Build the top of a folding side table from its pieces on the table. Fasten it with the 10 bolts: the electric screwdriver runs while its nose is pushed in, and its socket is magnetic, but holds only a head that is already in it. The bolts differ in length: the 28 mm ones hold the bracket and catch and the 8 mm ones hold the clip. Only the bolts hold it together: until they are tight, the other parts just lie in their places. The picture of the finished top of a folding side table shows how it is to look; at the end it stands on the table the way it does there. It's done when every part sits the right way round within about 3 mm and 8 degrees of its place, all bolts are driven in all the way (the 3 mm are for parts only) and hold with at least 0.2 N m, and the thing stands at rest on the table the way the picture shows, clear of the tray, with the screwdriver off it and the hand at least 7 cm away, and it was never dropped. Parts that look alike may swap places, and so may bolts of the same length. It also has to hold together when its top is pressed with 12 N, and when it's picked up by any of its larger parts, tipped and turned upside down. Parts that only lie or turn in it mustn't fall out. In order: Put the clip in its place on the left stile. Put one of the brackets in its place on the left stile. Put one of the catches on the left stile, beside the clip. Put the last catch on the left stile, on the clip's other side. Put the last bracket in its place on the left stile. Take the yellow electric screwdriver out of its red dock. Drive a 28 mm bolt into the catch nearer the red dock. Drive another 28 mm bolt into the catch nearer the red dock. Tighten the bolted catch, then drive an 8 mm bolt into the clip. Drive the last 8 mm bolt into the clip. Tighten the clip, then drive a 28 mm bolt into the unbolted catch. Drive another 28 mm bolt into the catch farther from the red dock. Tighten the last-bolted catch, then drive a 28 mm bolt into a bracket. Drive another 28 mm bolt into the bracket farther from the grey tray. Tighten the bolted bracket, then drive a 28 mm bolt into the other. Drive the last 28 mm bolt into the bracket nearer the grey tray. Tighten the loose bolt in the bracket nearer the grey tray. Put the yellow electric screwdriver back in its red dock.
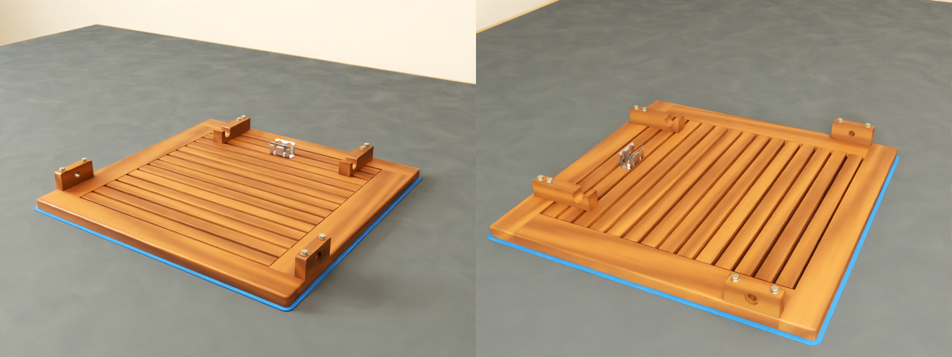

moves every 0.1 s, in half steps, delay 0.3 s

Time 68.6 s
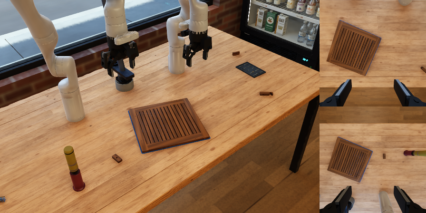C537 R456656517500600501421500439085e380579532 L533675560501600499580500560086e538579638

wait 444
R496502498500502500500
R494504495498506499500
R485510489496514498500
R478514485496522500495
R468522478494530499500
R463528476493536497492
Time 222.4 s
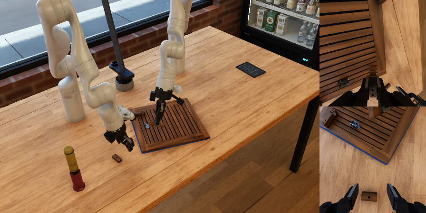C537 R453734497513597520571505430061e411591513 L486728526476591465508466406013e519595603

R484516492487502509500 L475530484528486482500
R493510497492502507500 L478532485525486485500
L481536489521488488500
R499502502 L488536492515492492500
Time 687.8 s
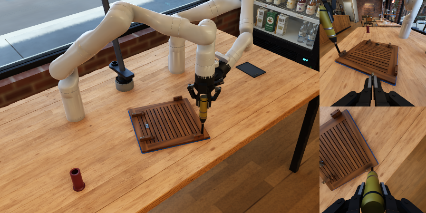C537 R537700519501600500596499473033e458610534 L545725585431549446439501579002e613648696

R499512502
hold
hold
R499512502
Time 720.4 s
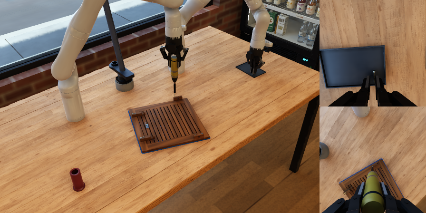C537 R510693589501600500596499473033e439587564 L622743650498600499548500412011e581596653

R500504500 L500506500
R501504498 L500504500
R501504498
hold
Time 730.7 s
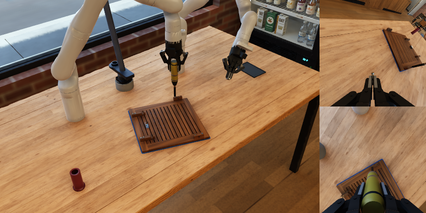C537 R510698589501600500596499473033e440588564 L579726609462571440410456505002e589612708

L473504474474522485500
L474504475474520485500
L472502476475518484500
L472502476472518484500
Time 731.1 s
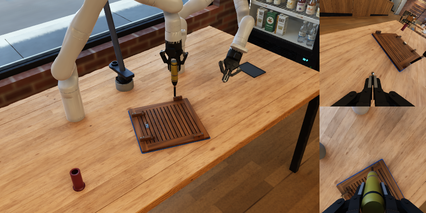C537 R510698589501600500596499473033e440588564 L573726603458563434409468528002e594623714

L473500474473518483500
L476500475475516484500
L477496478480514486500
L484492483485510490500
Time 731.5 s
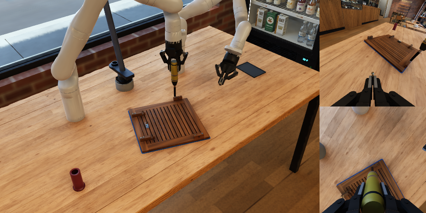C537 R510698589501600500596499473033e440588564 L568727597456555429412486545002e599637719

L486488487489508495500
L492488494
L495490497
hold
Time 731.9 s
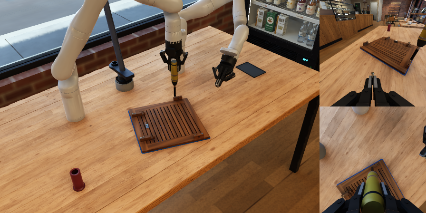C537 R510698589501600500596499473033e440588564 L564726593454550426415500553002e602648721

hold
hold
hold
hold
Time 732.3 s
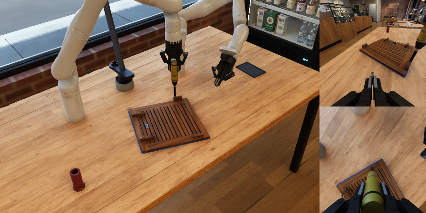C537 R510698589501600500596499473033e440588564 L563724592453548426416502554002e602648722

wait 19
R500504500
R500506500
R500510500
R501512498
R500512500
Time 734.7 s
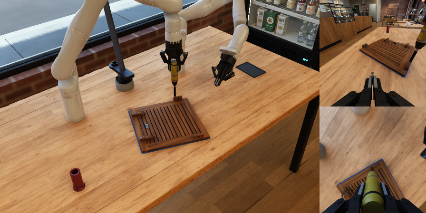C537 R510698589501600500596499473033e440588564 L563724592453548426416502554002e602648722

R500510500
hold
hold
hold
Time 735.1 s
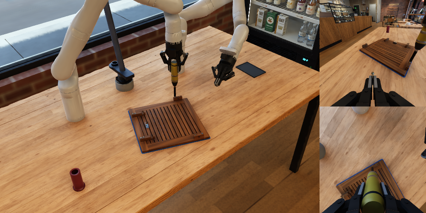C537 R510699589501600500596499473033e441588564 L563724592453548426416502554002e602648722

hold
hold
R500510500
hold
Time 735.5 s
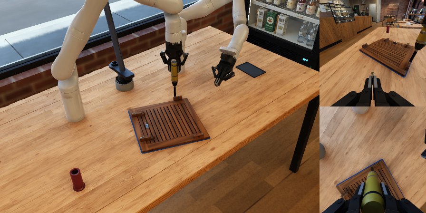C537 R510699589501600500596499473033e441588564 L563724592453548426416502554002e602648722

R498510499
hold
hold
hold
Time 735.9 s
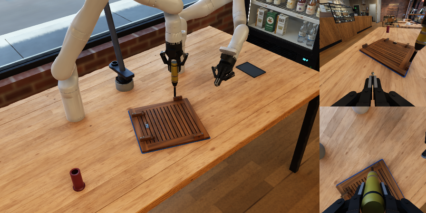C537 R510699589501600500596499473033e441588564 L563724592453548426416502554002e602648722

R501508498
hold
hold
hold
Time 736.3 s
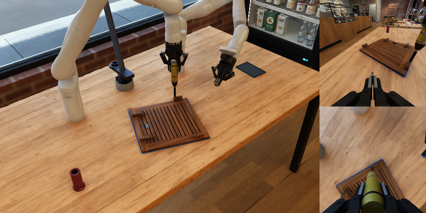C537 R510699589501600500596499473033e441588564 L563724592453548426416502554002e602648722

R500510500
hold
R498510499
R498508499
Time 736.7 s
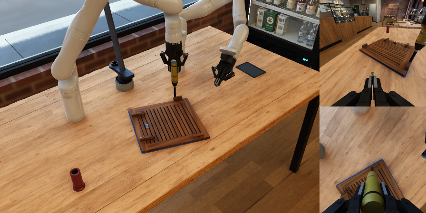C537 R510699589501600500596499473033e441588564 L563724592453548426416502554002e602648722

hold
hold
hold
hold
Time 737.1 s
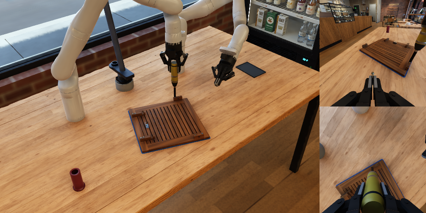C537 R510700589501600500596499473033e441588564 L563724592453548426416502554002e602648722

hold
hold
hold
hold
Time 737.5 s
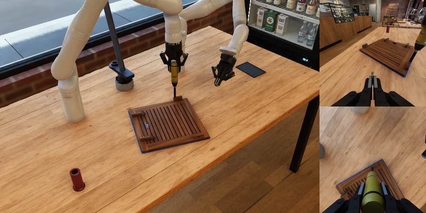C537 R510700589501600500596499473033e441588564 L563724592453548426416502554002e602648722

hold
hold
hold
hold
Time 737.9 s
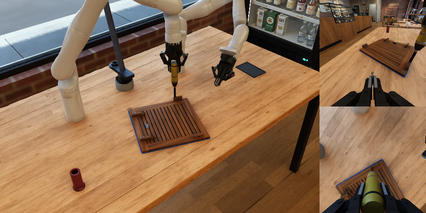C537 R510700589501600500596499473033e441588564 L563724592453548426416502554002e602648722

R500506500
R500504500
R498500499
R498498499
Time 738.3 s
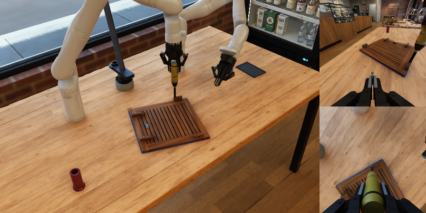C537 R510700589501600500596499473033e441588564 L563724592453548426416502554002e602648722

hold
R500502500
hold
hold
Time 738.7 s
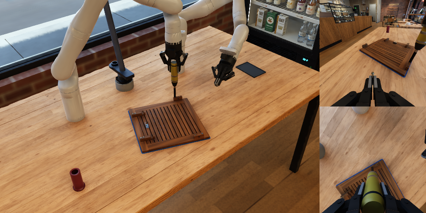C537 R510699589501600500596499473033e440588564 L563724592453548426416502554002e602648722

hold
hold
hold
hold
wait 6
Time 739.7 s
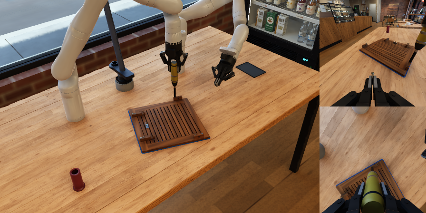C537 R510699589501600500596499473033e440588564 L563724592453548426416502554002e602648722

hold
hold
hold
hold
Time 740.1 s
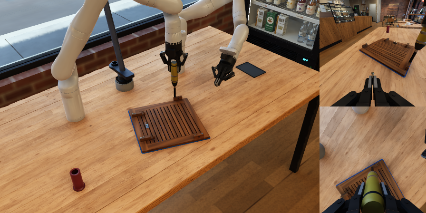C537 R510699589501600500596499473033e440588564 L563724592453548426416502554002e602648722

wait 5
R500498500
R500490500
R500476500
R500458500
R504446500
